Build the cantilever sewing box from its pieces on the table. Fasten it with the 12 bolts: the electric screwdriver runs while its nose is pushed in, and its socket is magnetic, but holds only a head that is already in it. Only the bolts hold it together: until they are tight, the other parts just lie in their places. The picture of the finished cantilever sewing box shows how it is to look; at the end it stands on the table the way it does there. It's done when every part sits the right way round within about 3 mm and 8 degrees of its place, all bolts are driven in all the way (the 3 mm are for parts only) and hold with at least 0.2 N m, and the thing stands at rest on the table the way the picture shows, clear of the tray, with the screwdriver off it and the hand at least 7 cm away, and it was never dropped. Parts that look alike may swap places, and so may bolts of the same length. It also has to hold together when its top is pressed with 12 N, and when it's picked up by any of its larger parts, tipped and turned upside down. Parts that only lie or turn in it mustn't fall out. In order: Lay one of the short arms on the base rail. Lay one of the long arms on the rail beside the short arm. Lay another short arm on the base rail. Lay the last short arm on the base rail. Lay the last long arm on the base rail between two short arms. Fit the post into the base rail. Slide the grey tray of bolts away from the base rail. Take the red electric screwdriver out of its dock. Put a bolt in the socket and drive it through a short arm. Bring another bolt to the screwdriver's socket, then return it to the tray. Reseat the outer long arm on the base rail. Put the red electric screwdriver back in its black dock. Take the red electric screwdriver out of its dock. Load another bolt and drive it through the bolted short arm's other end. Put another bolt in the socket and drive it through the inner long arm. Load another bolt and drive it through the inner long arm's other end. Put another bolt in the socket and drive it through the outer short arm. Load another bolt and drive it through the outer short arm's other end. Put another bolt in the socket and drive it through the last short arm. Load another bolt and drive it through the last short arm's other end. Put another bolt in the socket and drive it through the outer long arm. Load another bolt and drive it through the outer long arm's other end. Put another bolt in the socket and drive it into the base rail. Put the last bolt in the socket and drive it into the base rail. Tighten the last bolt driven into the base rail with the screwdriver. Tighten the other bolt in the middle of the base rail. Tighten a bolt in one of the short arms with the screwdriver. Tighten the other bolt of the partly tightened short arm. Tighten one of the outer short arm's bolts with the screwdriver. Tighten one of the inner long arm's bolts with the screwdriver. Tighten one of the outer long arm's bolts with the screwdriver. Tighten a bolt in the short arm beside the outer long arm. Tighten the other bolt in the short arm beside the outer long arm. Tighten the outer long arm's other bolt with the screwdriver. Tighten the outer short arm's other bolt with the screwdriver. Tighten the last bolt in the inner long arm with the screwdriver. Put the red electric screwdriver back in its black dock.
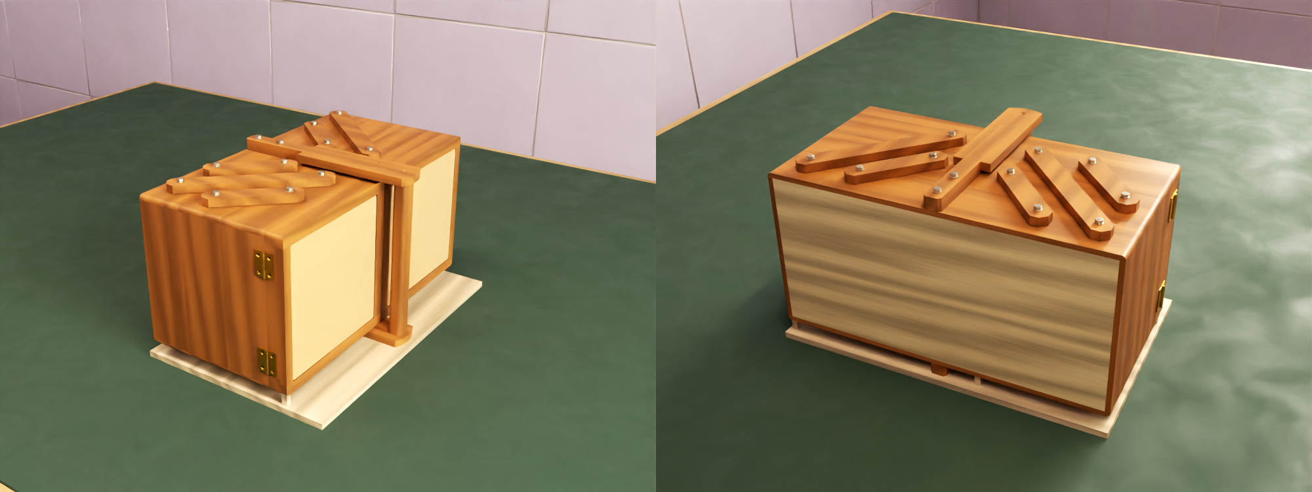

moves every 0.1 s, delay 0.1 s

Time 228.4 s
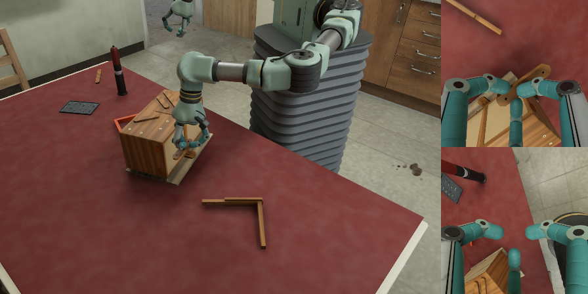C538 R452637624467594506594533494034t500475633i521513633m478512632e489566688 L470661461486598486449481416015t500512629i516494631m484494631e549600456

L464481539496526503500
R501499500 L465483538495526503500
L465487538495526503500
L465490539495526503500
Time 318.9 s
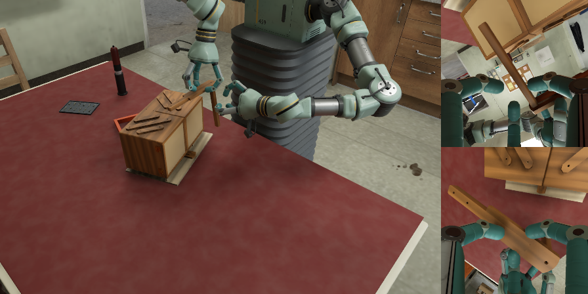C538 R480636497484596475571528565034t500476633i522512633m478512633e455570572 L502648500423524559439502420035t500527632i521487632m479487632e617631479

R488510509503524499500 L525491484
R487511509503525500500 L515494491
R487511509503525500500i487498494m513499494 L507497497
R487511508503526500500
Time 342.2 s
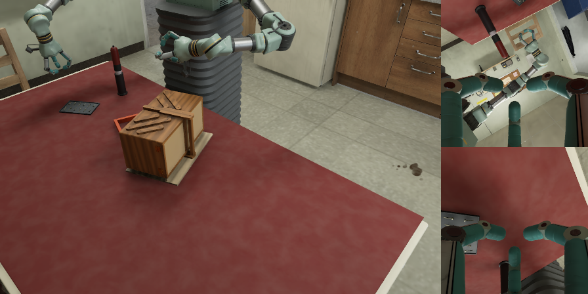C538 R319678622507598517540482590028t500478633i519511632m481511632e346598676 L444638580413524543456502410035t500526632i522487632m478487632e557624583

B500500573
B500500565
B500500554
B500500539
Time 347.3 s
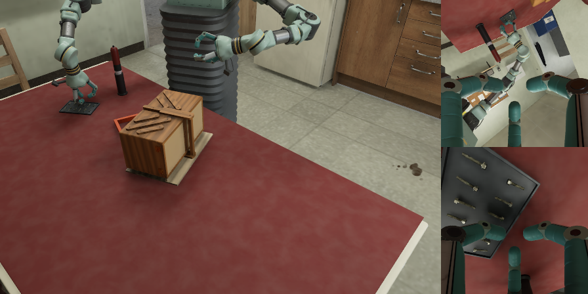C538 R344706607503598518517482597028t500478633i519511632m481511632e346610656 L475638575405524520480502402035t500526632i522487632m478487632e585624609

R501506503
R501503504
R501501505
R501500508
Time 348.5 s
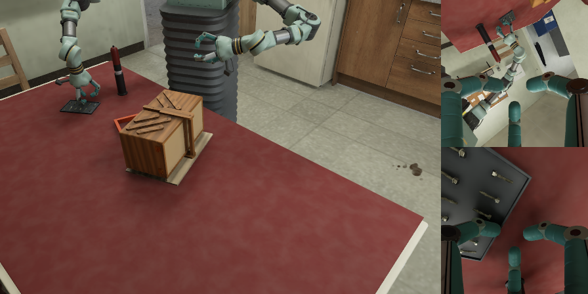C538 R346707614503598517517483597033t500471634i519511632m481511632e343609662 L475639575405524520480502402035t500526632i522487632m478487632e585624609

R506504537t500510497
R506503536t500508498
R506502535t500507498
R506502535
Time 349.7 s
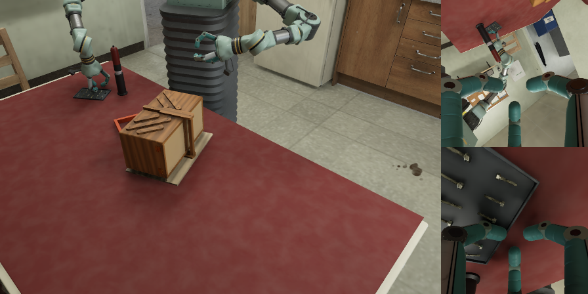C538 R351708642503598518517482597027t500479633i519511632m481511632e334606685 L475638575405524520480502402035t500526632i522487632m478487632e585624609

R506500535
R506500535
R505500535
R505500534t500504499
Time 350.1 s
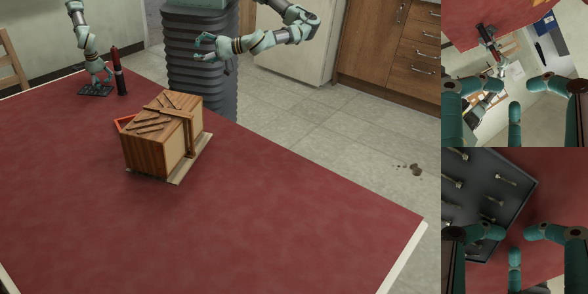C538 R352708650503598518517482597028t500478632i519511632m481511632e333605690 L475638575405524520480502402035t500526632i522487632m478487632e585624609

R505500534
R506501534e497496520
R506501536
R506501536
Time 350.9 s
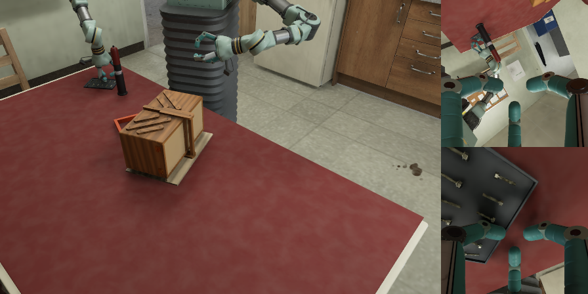C538 R355708667503598518517482597028t500478633i519511632m481511632e332603704 L475638575405524520480502402035t500526632i522487632m478487632e585625609

R505501535
R505501535t500505498
R505501535
R505501534
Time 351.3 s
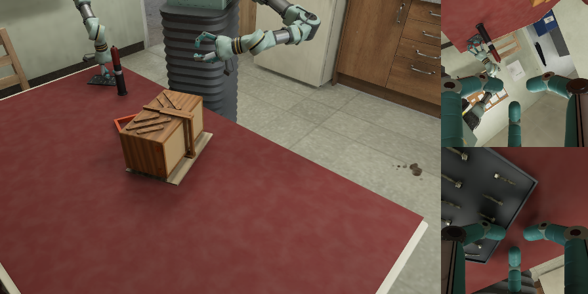C538 R357708676503598518517482597028t500478633i519511632m481511632e332603712 L475638575405524520480502402035t500526632i522487632m478487632e585625609

R505501531
R504501526
R504500521
R503500514
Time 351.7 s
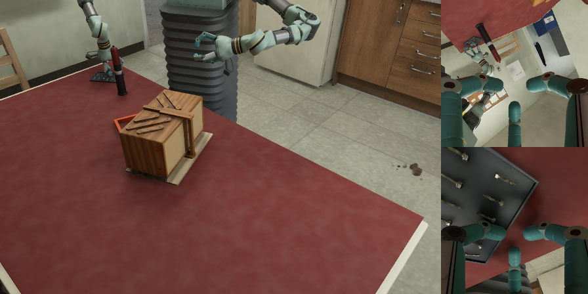C538 R358708684503598518517482597028t500478632i519511632m481511632e333602719 L475638575405524520480502402035t500526632i522487632m478487632e585625609

R502500508
R501497502
R500492499
R500483494
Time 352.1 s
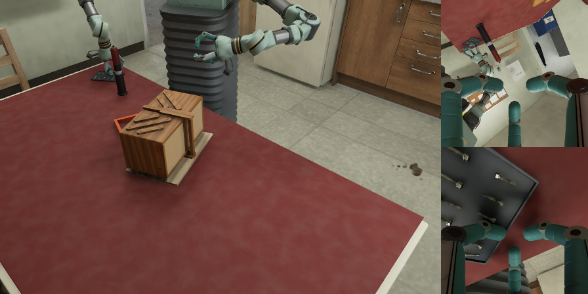C538 R358708685503598518517481597028t500478633i519511632m481511632e333602720 L475638575405524520480502402035t500526632i522487632m478487632e585625609

R499473488
R498463480t500499500
R498457474t500497501
R497453469t500496501
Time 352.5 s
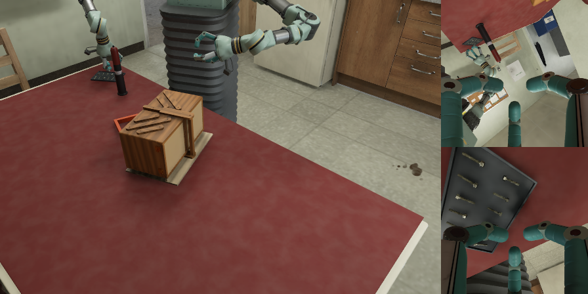C538 R358700681503598519517481597026t500481631i519511632m481511632e333600721 L475638575405524520480502402035t500526632i522487632m478487632e585625609

R497451467
R497451468
R496452470
R497460475
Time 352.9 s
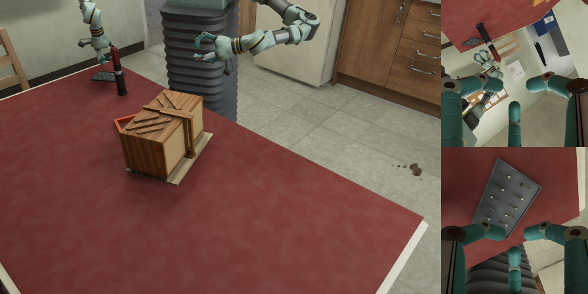C538 R356684670503598519517481597028t500478632i519511632m481511632e332598720 L475638575405524520480502402035t500526632i522487632m478487632e585625609

R497469480
R499480488
hold
hold
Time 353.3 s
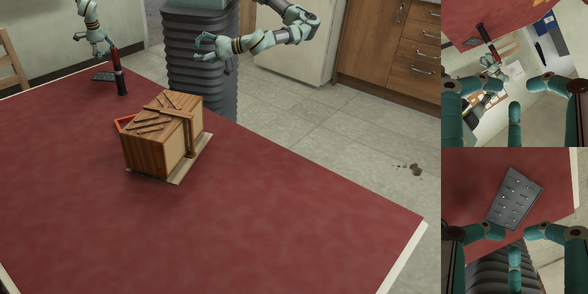C538 R355677665503598519517481597028t500478632i519511632m481511632e332597717 L475638575405524520480502402035t500526632i522487632m478487632e585625609

hold
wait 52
R501498499 L500499501i501499500m499499500
R501494495 L497498502500502498500
R502488488499501501500t500501500 L492497503501504496500t500502500i503499500m498499500
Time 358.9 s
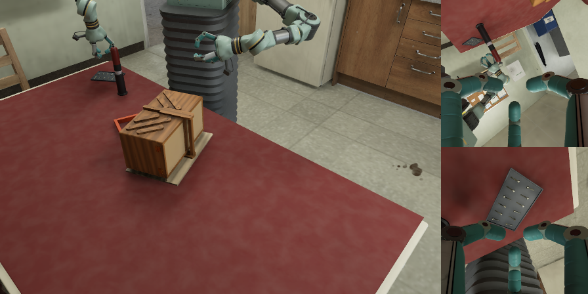C538 R355677665503598519517481597028t500478632i519511632m481511632e332597717 L475638575405524520480502402036t500526632i522487632m477487633e585625609

R504478476499501502500t500503499i497498498m503498498 L483496505502508492500m498499500
R507469465499502503500t500505498i494496497m506496497 L475495507504512488500t500504500i504498500m497498500
R509461455499502504500t500507496i490494494m510494494 L467495509504515485500
R510457450499502504500t500506497 L464495510504516482500t500503500i503498500m497498500
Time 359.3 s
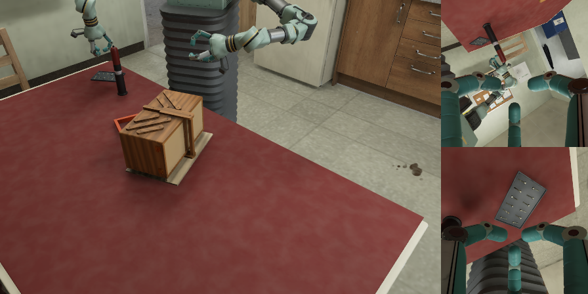C538 R356671658502598518519482597020t500482631i515509630m485509630e331596713 L470638577409531528472506404042t500529632i526486632m475485633e581623604

R512455448498502504500t500506498i493496496m507496496 L464495510503515480500t500503501i502499501m497499501
R513454448498502503500t500502500i498499500m502499500 L466494510501513478500t500503503i503498503m496498503
R515454448498502503500t500496504i506504506m494504506e507477446 L468493510499511477500t500502502
R517456448498503503500t500496504i506504506m494504506 L470493509498509476500t500503503i503498503m497498503
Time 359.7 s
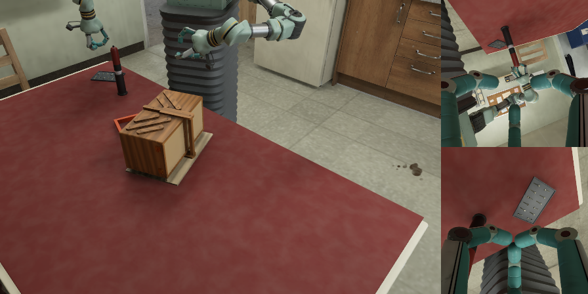C538 R359658642498599516522484596005t500487629i508505627m492505627e331592698 L459637580423547542460516410050t500533634i529484634m471483634e567617593

R519462446498503503500 L472494508496508476500t500502501
R522471443497503503500t500500501i501500501m499500501 L474495507495506475500t500502502i502499502m499499502
R524481441497503503500i500500501 L476495506493504475500t500501501
R527489439497503503500i501500500 L477495504492502475500t500501502i501500502
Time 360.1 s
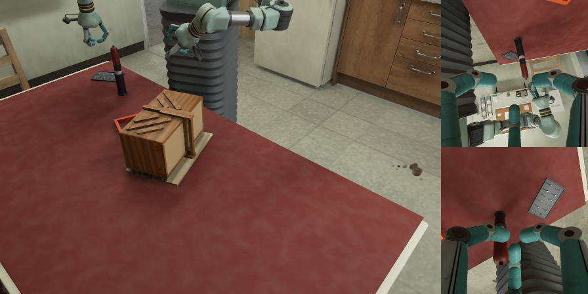C538 R365647623495599514525487596016t500484633i514508632m486508632e336584677 L450637582443568546458524412056t500535637i532482637m469482637e549603584

R529495439497503503500t500503498i497498498m503498498 L479495503490500476500t500501501i500500501m500500501
R532497439496503502500t500506497i493496496m506496496 L479496502489499476500t500501501
R534499439496503502500t500508495i490494493m510495493 L481496501488498477500
R536499441496504501500t500508496i490494494m510495494 L482496501487497477500m499500501
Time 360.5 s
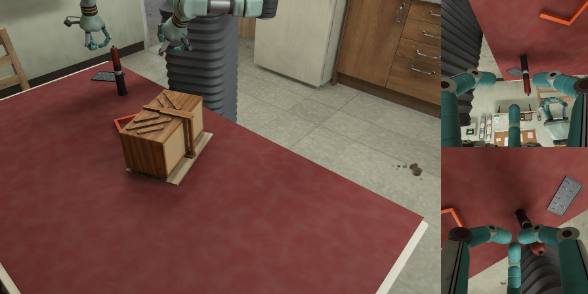C538 R373646604493599512529491595004t500489630i508505629m492505629e343583660 L444636583462584538464524410057t500536638i532482638m469482638e535591581

R537500444496503501500t500497503i504502504m496502504 L484496500486495479500m499500500
R536500448496503501500t500495504 L485496500485493480500
R530500458 L485496499484492481500
R523500469497502500500 L486496499483491482500
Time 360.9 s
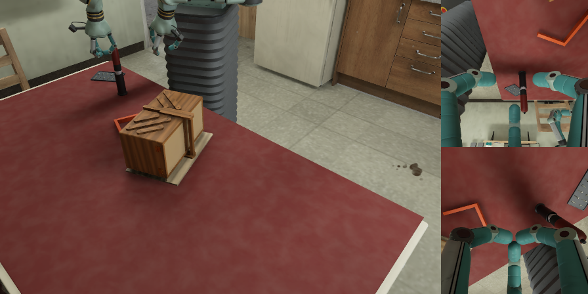C538 R383646587493599509532494595010t500487632i511506632m489506632e354583645 L440636582479595523474517405057t500536638i532482638m468482638e522581581

R514499482m499501501 L486496499483492483500
L487496499484492484500
L489497500487493487500
L492498500490495490500
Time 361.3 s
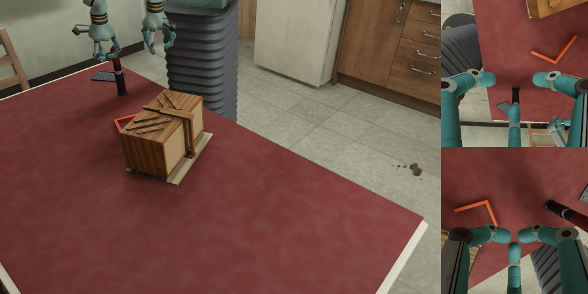C538 R386646583493599507533495594011t500486632i512507633m488507633e357584641 L436635581493599507483506402057t500536638i532482638m468482638e512574583

L496498500494497494500
L499498500
hold
hold
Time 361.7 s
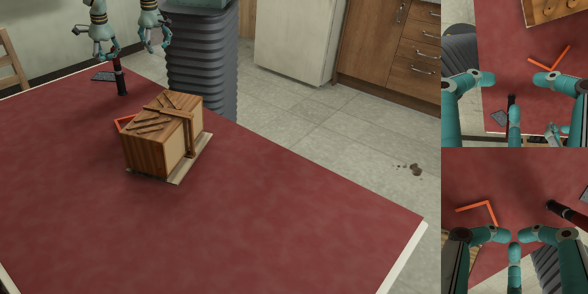C538 R386646582493600507533496594011t500486632i512507633m488507633e357584641 L435635580500600500486500401057t500536638i532482638m468482638e505570585

hold
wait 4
R502499501
B501501500
B505507500
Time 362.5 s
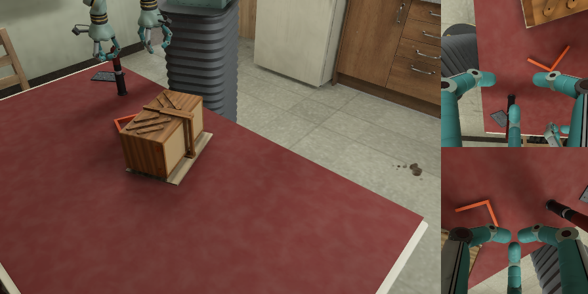C538 R386646582493600507533496594011t500486632i512507633m488507633e357584641 L435635580500600500486500401057t500536638i532482638m468482638e505570585

B513518500
B523531500
R506499496501500501500 B531542500
B535548501
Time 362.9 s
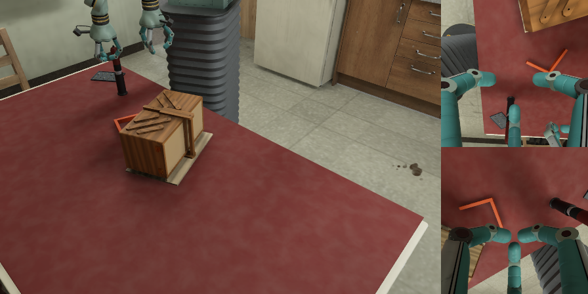C538 R391646575494600506533496594012t500486632i512507633m488507633e366584629 L440635573500600500486500401057t500536638i532482638m468482638e514570575

B536549501
B533545501
B527536500
L496497508499500499500 B517523500
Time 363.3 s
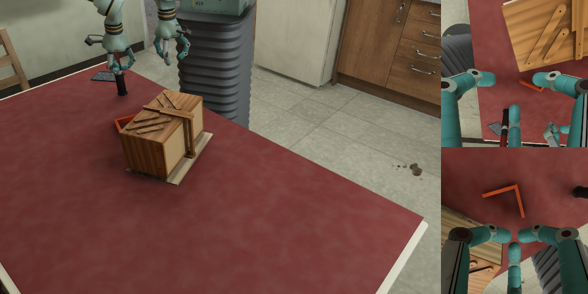C538 R406646556492599508533495594012t500486632i512507633m488507633e376584615 L455636553499600501487501401057t500536638i532482638m468482638e524570560

B507510499
B501502494
B499499484
B500499472
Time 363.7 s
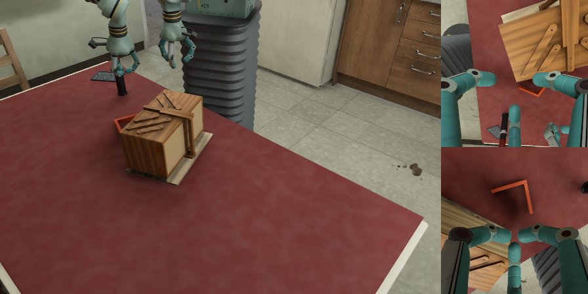C538 R409646551493599508533495594012t500486632i512507633m488507633e379584611 L458635549500600500486500401057t500536638i532482638m468482638e527569554

L502500497 B500500461
B500501451
B500501442
B500500434
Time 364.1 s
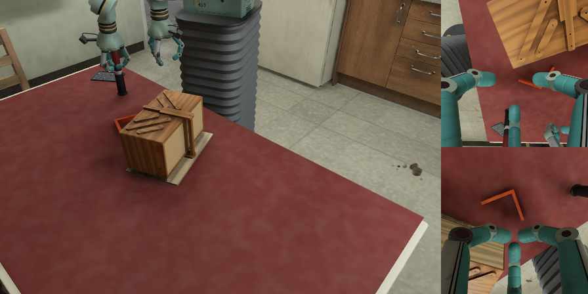C538 R397646561494599508542495590012t500486632i512507633m488507633e375584622 L446635554500600500476500403057t500536638i532482638m468482638e516570552

B500500427
B500500421
B500500416
B500499414
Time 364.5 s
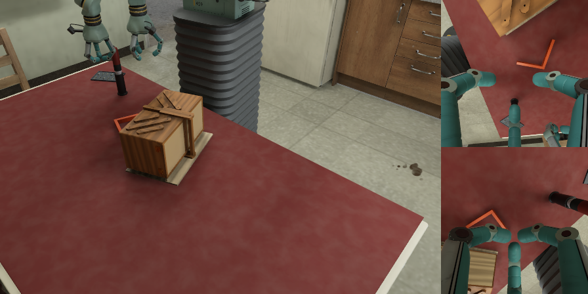C538 R379646583495599509559495580012t500486632i512507633m488507633e369584648 L425635567500600500458500409057t500536638i532482638m468482638e494570551

B500500413
B500500414
B500500416
B500500420
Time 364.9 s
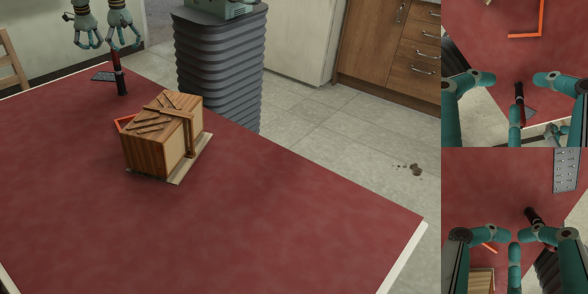C538 R361646619498599510579495562012t500486632i512507633m488507633e369584687 L401635591500600500435500424057t500536638i532482638m468482638e460570558

B500500425
B500500431
B500500439
B500500449
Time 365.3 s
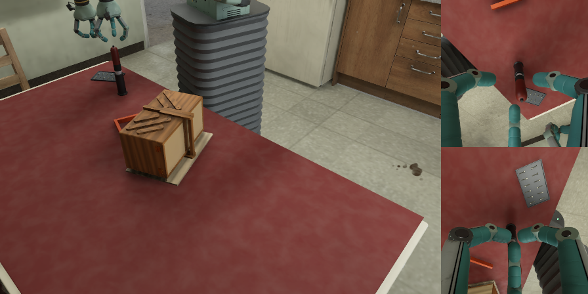C538 R355646645500599510589495546012t500486632i512507633m488507633e374584707 L389635610500600500422500437057t500536638i532482638m468482638e444570566

B500500459
B500500470
B500500481
B500500492
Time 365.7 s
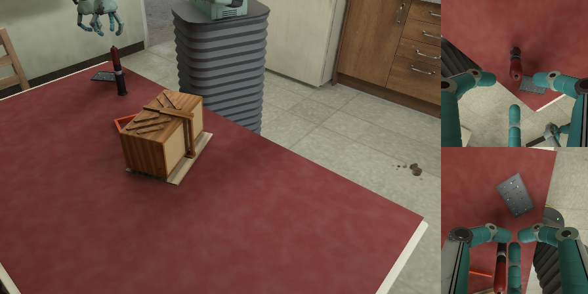C538 R353646663501599510594495535012t500486632i512507633m488507633e380584722 L383635624500600500415500447057t500536638i532482638m468482638e432570573

hold
hold
hold
hold
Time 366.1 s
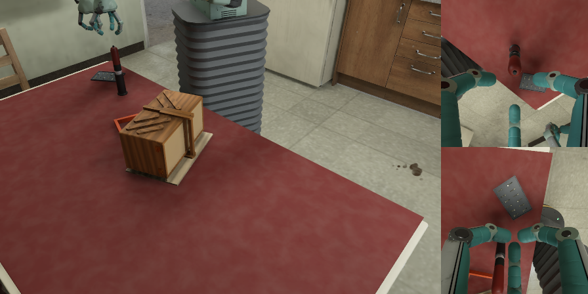C538 R353646665501599510594495534012t500486632i512507633m488507633e380584724 L382635626500600500415500448057t500536638i532482638m468482638e430570574

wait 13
R502500500
R502504500
R502511501
R501523502
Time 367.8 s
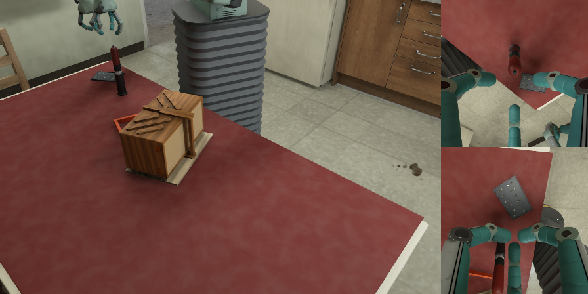C538 R353647665501599510594495534012t500486632i512507633m488507633e380584724 L382635626500600500415500448057t500536638i532482638m468482638e430570574

R502533503
R502539503
R502538503500501500500
R502531503
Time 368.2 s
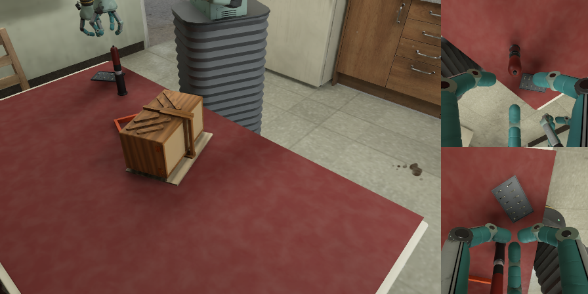C538 R353655666501599510594495534012t500486632i512507633m488507633e380589724 L382635626500600500415500448057t500536638i532482638m468482638e430570574

R502521502
R502511501
hold
R502501500
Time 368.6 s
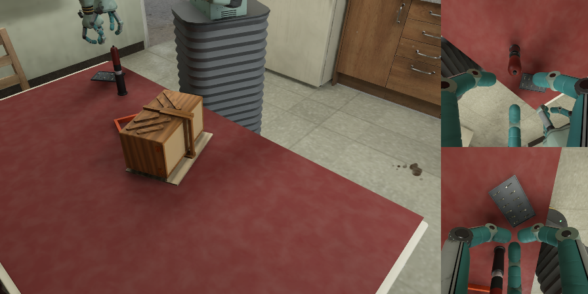C538 R353663666502599510594495533012t500486632i512507633m488507633e380594725 L382635626500600500415500448057t500536638i532482638m468482638e430570574

hold
hold
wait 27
L502500500
L502507500
